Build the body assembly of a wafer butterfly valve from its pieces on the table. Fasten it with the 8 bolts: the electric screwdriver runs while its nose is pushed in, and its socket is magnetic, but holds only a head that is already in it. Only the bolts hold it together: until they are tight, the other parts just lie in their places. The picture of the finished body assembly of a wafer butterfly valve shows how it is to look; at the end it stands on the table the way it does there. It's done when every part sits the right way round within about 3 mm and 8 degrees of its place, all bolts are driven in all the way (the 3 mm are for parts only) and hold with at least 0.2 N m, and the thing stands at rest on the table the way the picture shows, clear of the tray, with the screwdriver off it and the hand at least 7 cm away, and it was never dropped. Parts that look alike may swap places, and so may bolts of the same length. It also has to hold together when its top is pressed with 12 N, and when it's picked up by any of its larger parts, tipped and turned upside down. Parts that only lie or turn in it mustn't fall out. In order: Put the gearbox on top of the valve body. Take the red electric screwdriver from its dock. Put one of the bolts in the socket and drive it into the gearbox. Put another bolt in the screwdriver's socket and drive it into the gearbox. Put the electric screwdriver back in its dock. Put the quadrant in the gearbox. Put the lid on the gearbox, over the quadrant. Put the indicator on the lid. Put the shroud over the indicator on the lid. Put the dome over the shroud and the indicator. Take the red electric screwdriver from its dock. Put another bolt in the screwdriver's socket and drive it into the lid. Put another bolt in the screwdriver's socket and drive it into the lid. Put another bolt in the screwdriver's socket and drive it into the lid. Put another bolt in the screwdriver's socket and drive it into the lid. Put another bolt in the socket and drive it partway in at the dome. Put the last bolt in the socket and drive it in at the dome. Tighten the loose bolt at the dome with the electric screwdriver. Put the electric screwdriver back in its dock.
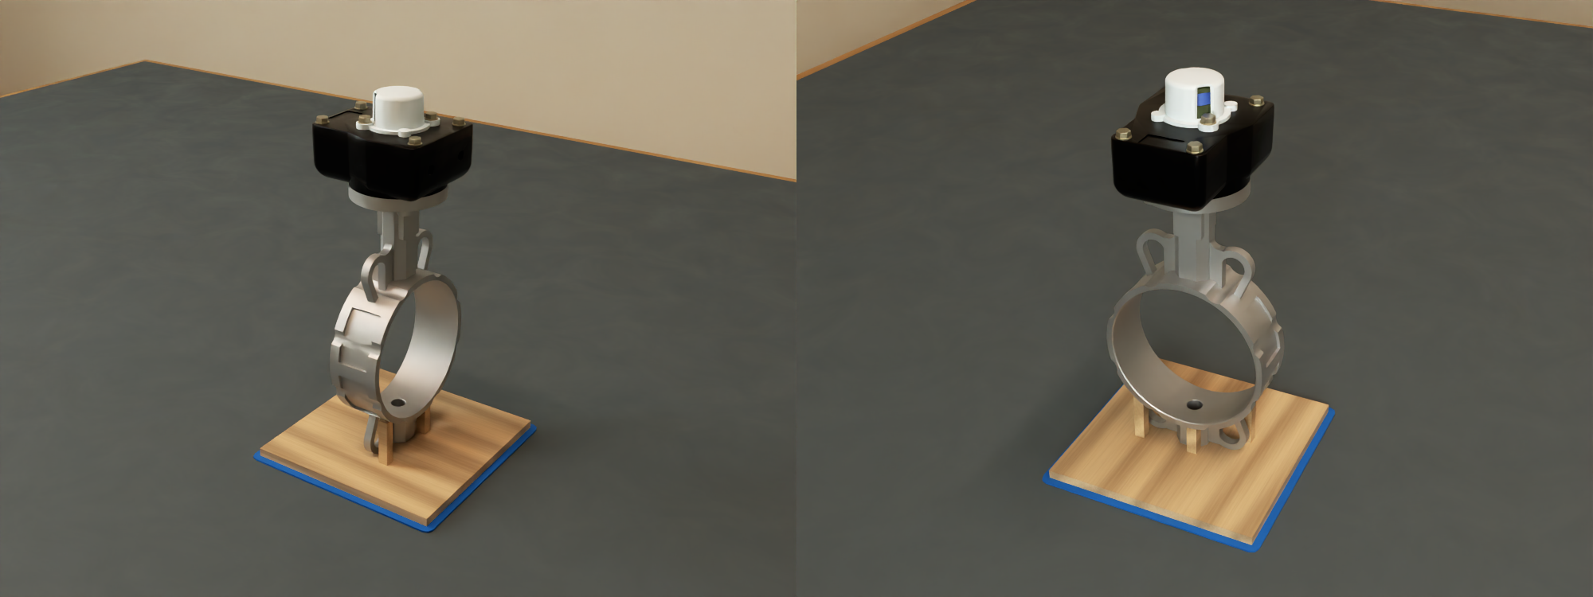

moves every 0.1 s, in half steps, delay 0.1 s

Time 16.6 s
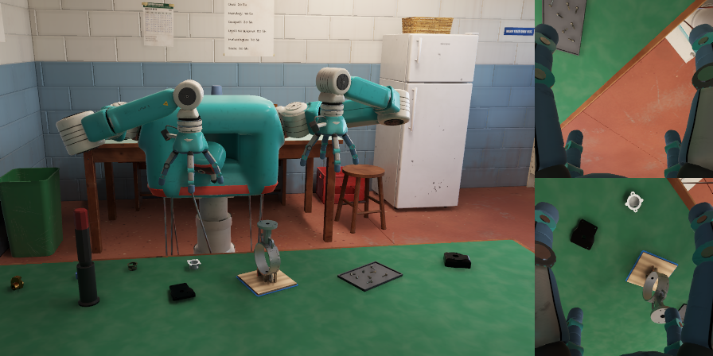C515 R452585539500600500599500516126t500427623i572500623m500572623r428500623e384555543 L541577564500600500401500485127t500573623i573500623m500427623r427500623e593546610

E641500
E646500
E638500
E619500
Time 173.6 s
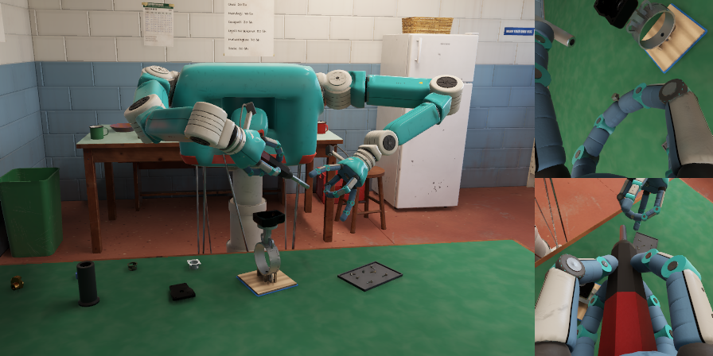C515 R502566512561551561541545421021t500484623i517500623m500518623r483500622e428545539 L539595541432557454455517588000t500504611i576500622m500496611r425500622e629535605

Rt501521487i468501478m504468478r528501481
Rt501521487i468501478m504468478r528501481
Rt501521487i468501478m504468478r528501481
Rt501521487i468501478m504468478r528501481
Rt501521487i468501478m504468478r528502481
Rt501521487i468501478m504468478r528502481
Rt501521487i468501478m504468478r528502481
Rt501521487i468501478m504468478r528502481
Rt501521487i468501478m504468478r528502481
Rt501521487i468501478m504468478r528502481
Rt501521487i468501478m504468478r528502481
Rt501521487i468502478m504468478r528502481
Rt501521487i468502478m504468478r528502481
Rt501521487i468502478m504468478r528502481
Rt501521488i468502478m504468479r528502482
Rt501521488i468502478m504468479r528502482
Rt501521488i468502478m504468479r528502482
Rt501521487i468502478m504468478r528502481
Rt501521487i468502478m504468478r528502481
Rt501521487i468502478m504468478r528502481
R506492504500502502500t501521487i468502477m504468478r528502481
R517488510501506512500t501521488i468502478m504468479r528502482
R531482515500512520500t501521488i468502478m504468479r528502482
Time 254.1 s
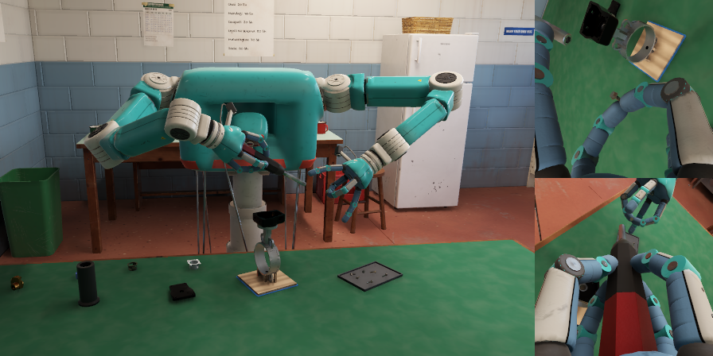C515 R495566522575549544536525410021t500484623i517500623m500518623r482500622e401562542 L539595542422557474480517596000t500505611i576500622m500495611r425500622e627532601

Rt501521487i469504478m505469479r526504484
Rt501521487i469504478m504469479r526504484
Rt501521488i469504479m504468479r526504484
Rt501521487i469504478m504468478r526504484
Rt501521487i469504478m504468478r526504484
Rt501521487i469504478m504468479r526504484
Rt501521488i469504479m504469479r526504484
Rt501521488i469504479m504468479r526504484
Rt501521487i469504478m504468478r526504484
Rt501521487i469504478m504468478r526504484
Rt501521487i469504478m504468478r526504484
Rt501521488i469504479m504468479r526504484 Lt500493495
Rt501521488i469504479m504468479r526504484
Rt501521487i469504478m504468478r526504484
R514490505494496503500t501521487i469504478m504468478r526504484
R529484511484490505500t501521487i469504478m504468478r526504484 Lm500514487
R543478514477488506500t501521488i469504478m504468479r526504484
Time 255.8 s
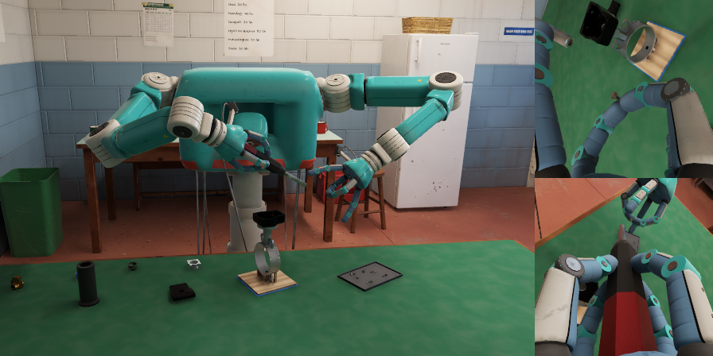C515 R497566523573552544538522410021t500484623i517500623m500518623r482500622e402562541 L539595542423557474480517596000t500505611i576500622m500495611r425500622e627532601

R547476512473488508500t501521488i469504479m504468479r526504484
R549476512473486510500t501521487i469504478m504468478r526504484
R547478514473486508500t501521487i469504478m504468478r526504484
R537488517480492504500t501521487i469504478m504468478r526504484
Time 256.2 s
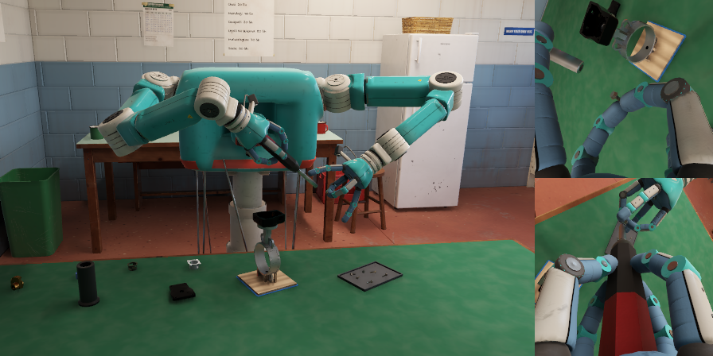C515 R507562525566564540546508412021t500484623i517500623m500518623r482500622e412554538 L539595542423557474480517596000t500505611i576500622m500495611r425500622e627532601

R521498518486500501500t501521487i469504478m504468478r526504484
R507500513t501521487i469504478m504468478r526504484
Rt501521487i469504478m504468478r526504484
Rt501521487i469504478m504468478r526504484
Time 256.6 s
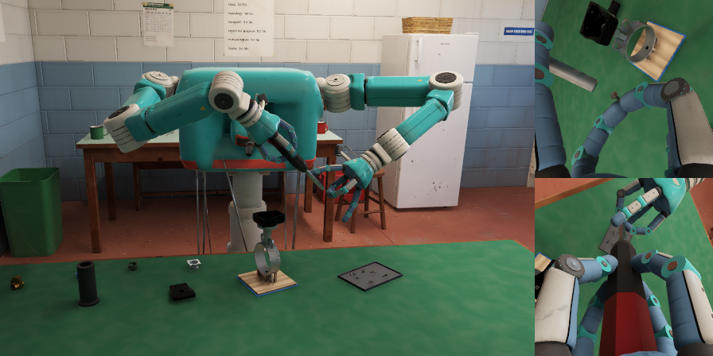C515 R511563527564568535547500412021t500484623i517500623m500518623r482500622e415551538 L539595542423557474480517596000t500505611i576500622m500495611r425500622e627532601

Rt501521487i469504478m504468478r526504484
Rt501521487i469504478m504468478r526504484
Rt501521487i469504478m504468478r526504484
Rt501521487i469504478m504468478r526504484
Rt501521487i469504478m504468478r526504484
Rt501521487i469504478m504468478r526504484
Rt501521487i469504478m504468478r526504484
Rt501521487i469504478m504468478r526504484
Rt501521487i469504478m504468478r526504484
Rt501521487i469504478m504468478r526504484
Rt501521487i469504478m504468478r526504484
Rt501521487i469504478m504468478r526504484
Rt501521487i469504478m504468478r526504484
Rt501521487i469504478m504468478r526504484
Rt501521487i469504478m504468478r526504484
Rt501521488i469504479m504468478r526504484
Rt501521488i469504479m504468478r526504484
Rt501521487i469504478m504468478r526504484
Rt501521487i469504478m504468478r526504484
Rt501521487i469504478m504468478r526504484
Rt501521488i469504479m504468478r526504484
Rt501521488i469504479m504468478r526504484
Rt501521487i469504478m504468478r526504484
Rt501521487i469504478m504468478r526504484
Rt501521487i469504478m504468478r526504484
Rt501521488i469504479m504468478r526504484
Rt501521488i469504479m504468478r526504484
Rt501521488i469504479m504468478r526504484
Rt501521487i469504478m504468478r526504484
Rt501521487i469504478m504468478r526504484
Rt501521488i469504479m504468478r526504484
Rt501521488i469504479m504468478r526504484
Rt501521488i469504479m504468478r526504484
Rt501521487i469504478m504468478r526504484
Rt501521487i469504478m504468478r526504484
Rt501521488i469504479m504468478r526504484
Rt501521488i469504479m504468478r526504484
Rt501521488i469504479m504468478r526504484
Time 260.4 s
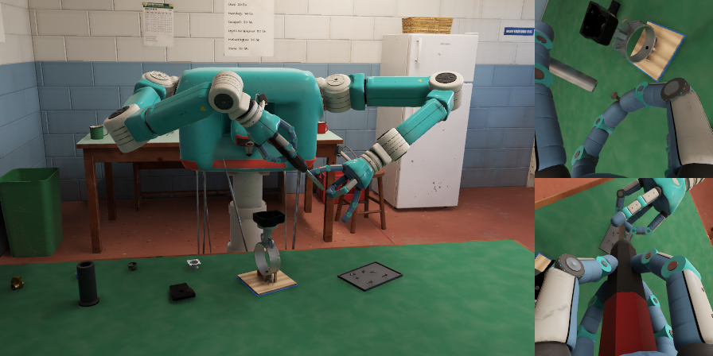C515 R511563527564568535547501412021t500484623i517500623m500518623r482500622e415551538 L539595542422557474480517596000t500505611i576500622m500495611r425500622e627532601

Rt501521487i469504478m504468478r526504484 L498494500
Rt501521487i469504478m504468478r526504484 L494492499e500504498
Rt501521488i469504479m504468478r526504484 L492490499
Rt501521488i469504479m504468478r526504484 L492490499
Rt501521488i469504479m504468478r526504484 L494490497
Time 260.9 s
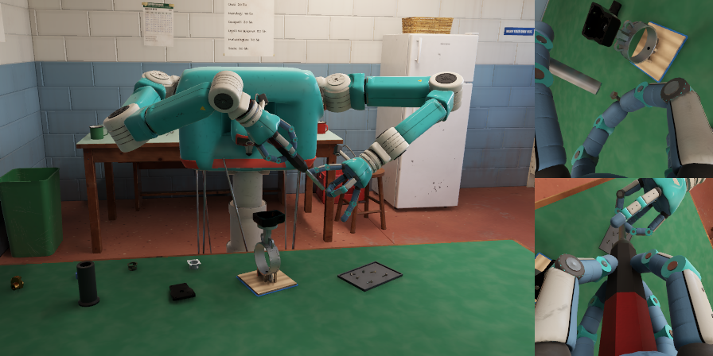C515 R511563527564568535547501412021t500484623i517500623m500518623r482500622e415551538 L538594541423557474480517596000t500505611i576500622m500495611r425500622e627533601

Rt501521487i469504478m504468478r526504484 L494492497
Rt501521487i469504478m504468478r526504484 L496490500
Rt501521488i469504479m504468478r526504484 L498490502
Rt501521488i469504479m504468478r526504484 L498492502
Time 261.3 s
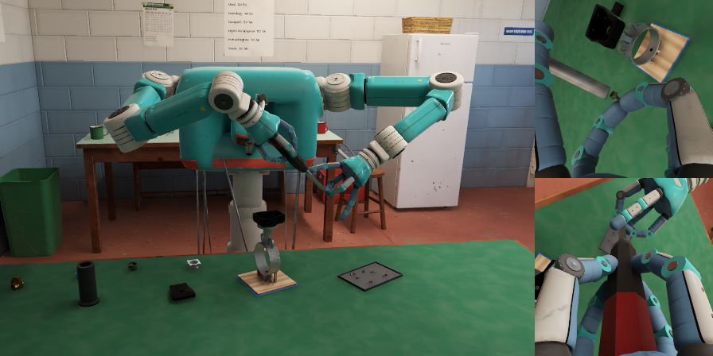C515 R511563527564568535547501412021t500484623i517500623m500518623r482500622e415551538 L537593541422557474480517596000t500505611i576500622m500495611r425500622e627532600

Rt501521488i469504479m504468478r526504484 L498494502
Rt501521488i469504479m504468478r526504484
Rt501521488i469504479m504468478r527504484 L498494502
Rt501521487i469504478m504468477r527504484
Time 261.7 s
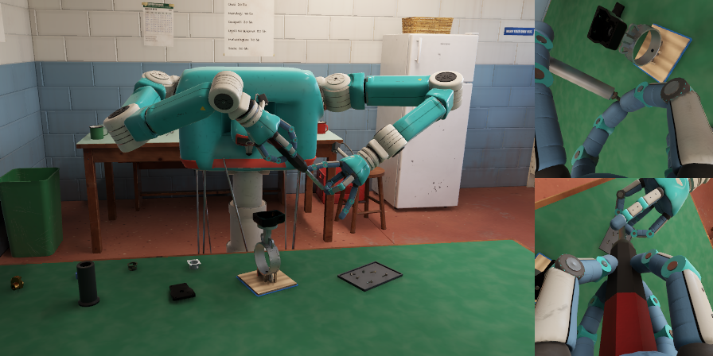C515 R511563527564568535547501412021t500484623i517500623m500518623r482500622e415551538 L537592541422557474480517596000t500505611i576500622m500495611r425500622e627532600

Rt501521488i469504479m504468478r527504484 L500496502 B500500500
Rt501521488i469504479m504468478r527504484
Rt501521488i469504479m504468478r527504484
Rt501521487i469504478m504468477r527504483
